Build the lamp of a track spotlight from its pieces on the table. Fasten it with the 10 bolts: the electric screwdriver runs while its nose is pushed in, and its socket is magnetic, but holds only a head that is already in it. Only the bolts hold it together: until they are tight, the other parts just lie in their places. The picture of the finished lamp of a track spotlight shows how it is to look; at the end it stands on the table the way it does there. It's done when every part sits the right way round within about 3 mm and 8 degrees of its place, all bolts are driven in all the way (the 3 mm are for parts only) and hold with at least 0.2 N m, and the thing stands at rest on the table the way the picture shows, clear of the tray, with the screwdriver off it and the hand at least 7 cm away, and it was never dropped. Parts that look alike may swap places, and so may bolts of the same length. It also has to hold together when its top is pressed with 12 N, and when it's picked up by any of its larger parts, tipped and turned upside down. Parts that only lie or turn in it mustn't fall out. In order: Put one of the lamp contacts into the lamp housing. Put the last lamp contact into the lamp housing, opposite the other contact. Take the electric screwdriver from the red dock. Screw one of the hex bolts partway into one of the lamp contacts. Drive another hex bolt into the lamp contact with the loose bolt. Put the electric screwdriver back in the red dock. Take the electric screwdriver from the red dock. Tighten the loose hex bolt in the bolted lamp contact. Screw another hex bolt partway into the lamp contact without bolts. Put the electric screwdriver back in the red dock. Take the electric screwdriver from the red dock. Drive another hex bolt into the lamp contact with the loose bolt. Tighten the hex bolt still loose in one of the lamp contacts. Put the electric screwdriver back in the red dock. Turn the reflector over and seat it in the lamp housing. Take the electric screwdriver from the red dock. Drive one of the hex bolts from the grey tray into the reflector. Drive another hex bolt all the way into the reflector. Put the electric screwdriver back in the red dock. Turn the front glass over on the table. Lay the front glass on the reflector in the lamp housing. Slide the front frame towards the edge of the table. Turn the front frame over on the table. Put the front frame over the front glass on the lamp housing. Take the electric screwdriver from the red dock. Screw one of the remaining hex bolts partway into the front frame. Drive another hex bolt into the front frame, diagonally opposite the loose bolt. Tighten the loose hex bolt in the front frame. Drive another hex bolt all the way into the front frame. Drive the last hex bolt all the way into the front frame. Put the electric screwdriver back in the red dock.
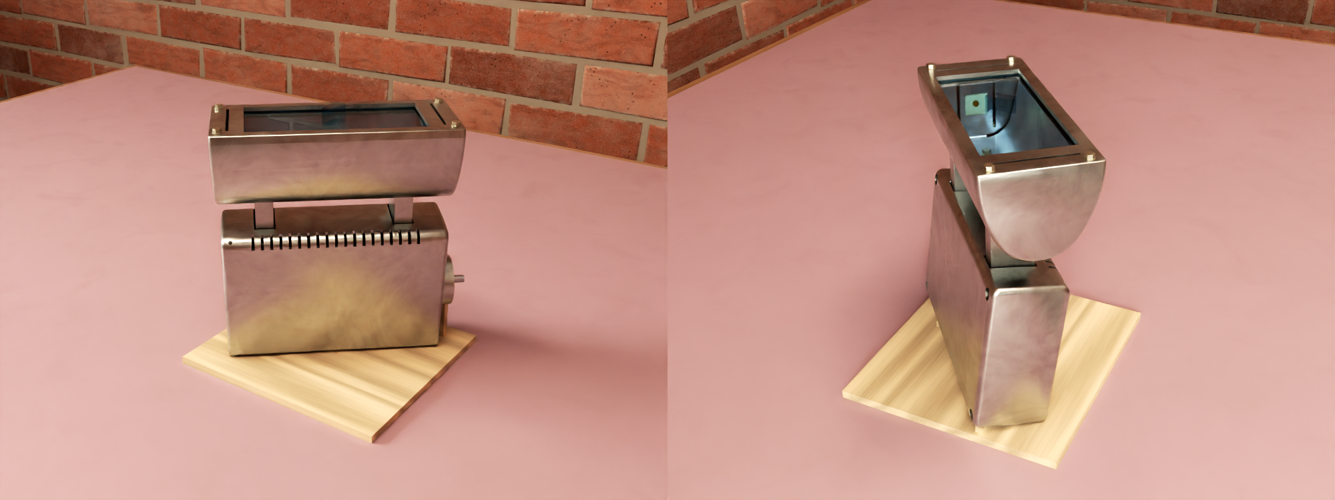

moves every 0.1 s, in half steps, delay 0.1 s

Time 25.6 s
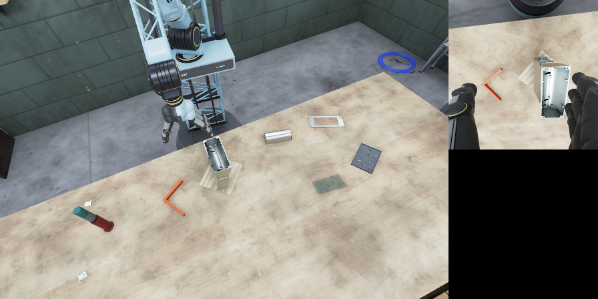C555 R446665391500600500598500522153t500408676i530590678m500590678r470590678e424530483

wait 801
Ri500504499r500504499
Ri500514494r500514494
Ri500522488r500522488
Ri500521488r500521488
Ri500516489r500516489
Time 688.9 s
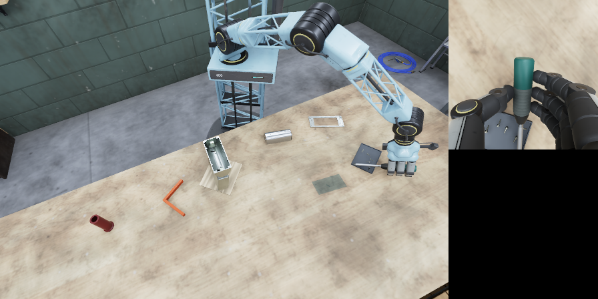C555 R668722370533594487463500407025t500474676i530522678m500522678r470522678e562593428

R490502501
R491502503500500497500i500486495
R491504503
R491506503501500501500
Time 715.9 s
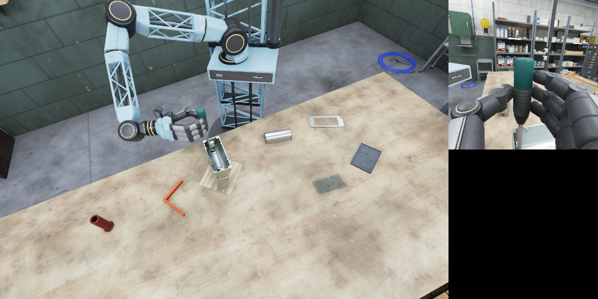C555 R461656398600499509509500400025t500474676i530522678m500522678r470522678e385595489

hold
hold
hold
hold
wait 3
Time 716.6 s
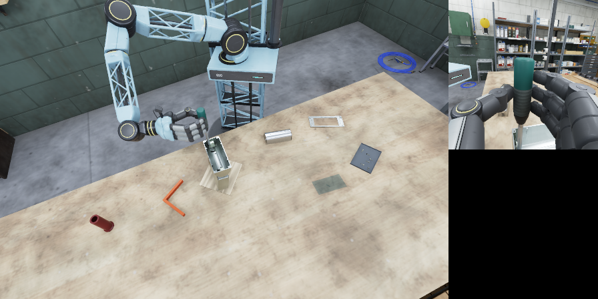C555 R460656398600499509509500400025t500474676i530522678m500522678r470522678e385595489

hold
hold
hold
hold
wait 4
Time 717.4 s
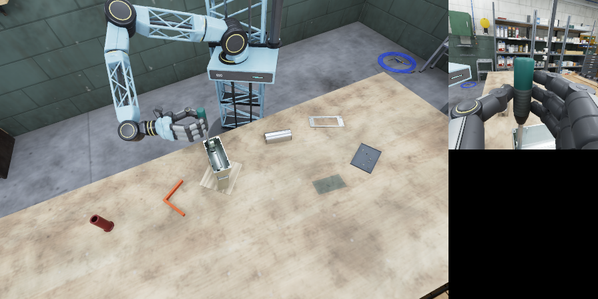C555 R460656398600499509509500400025t500474676i530522678m500522678r470522678e385595489

hold
R500500500
R500502500
Rm500485495
R503502500
R503502500
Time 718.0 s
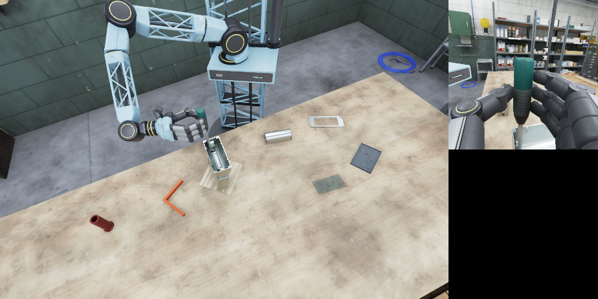C555 R460656398600499509509500400025t500474676i530522678m500522678r470522678e385595489

R500502500
R500502500
hold
R500502500
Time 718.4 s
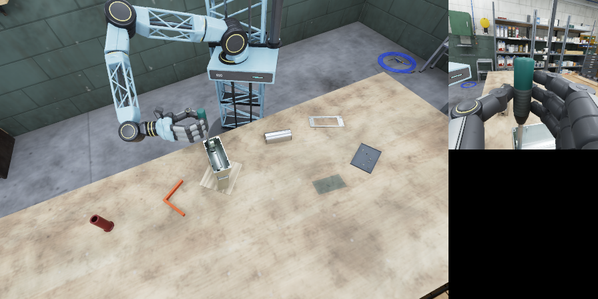C555 R461657398600499509509500400025t500474676i530522678m500522678r470522678e385596488

R500504500
R500498500
R500498500
hold
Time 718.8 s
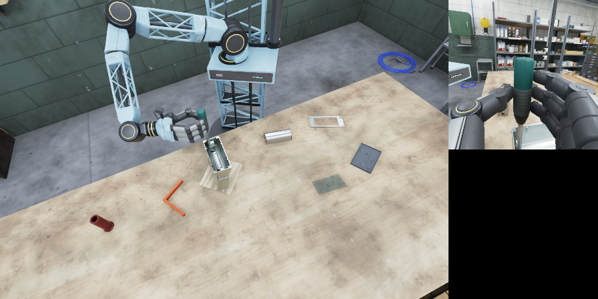C555 R461657398600499509509500400025t500474676i530522678m500522678r470522678e385596488

hold
hold
hold
hold
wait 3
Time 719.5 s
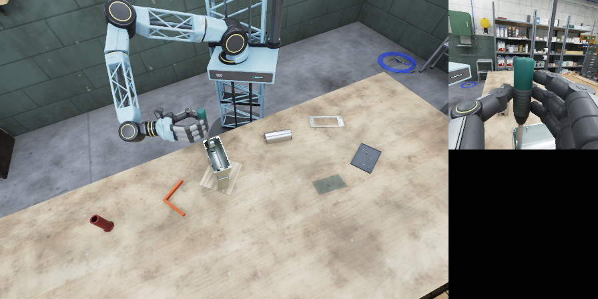C555 R461657398600499509509500400025t500474676i530522678m500522678r470522678e385596488

hold
hold
hold
hold
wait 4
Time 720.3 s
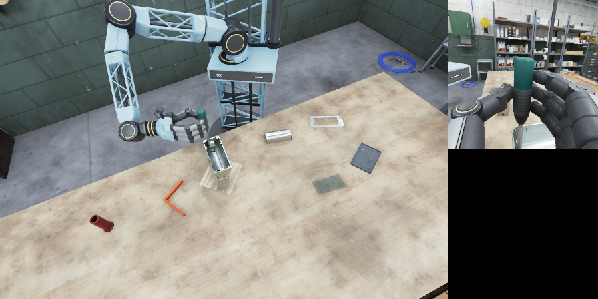C555 R461657398600499509509500400025t500474676i530522678m500522678r470522678e385596488

hold
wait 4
R500498500
R500496500
hold
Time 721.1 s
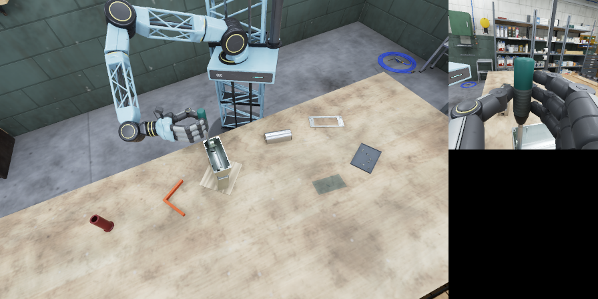C555 R461657398600499509509500400025t500474676i530522678m500522678r470522678e385595489

R501496501
hold
R500498500
hold
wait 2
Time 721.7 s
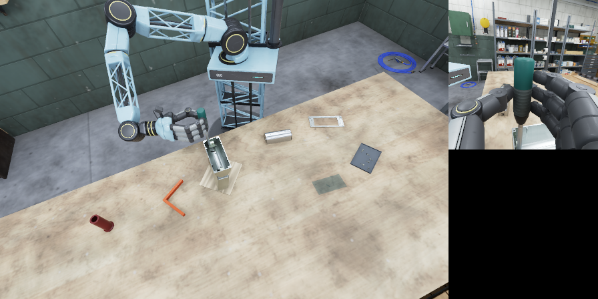C555 R461656398600499509509500400025t500474676i530522678m500522678r470522678e385595489

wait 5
Rr500487495
hold
hold
hold
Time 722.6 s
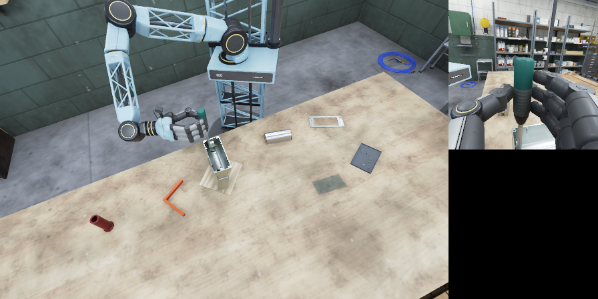C555 R461656398600499509509500400025t500474676i530522678m500522678r470522678e385595489

Ri500486495
hold
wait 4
R500502500
hold
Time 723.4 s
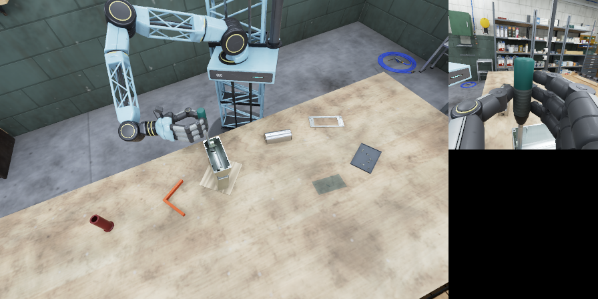C555 R461657398600499509509500400025t500474676i530522678m500522678r470522678e385595489

R503502500
R503502500
hold
R500504500
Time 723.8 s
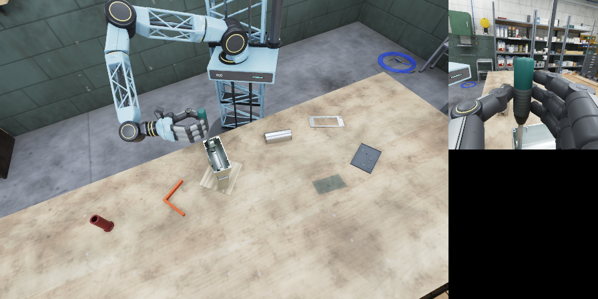C555 R461657398600499509509500400025t500474676i530522678m500522678r470522678e385596488

R500500500
hold
R500498500
hold
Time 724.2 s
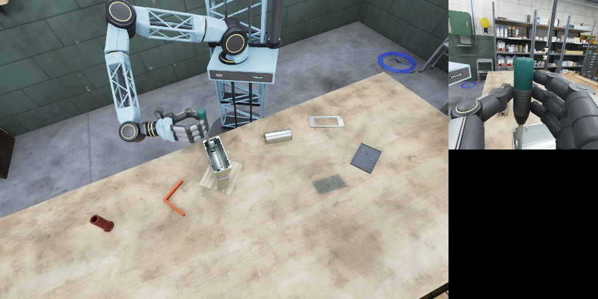C555 R461657398600499509509500400025t500474676i530522678m500522678r470522678e385596488

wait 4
Rr500487496
hold
hold
Rm500485494
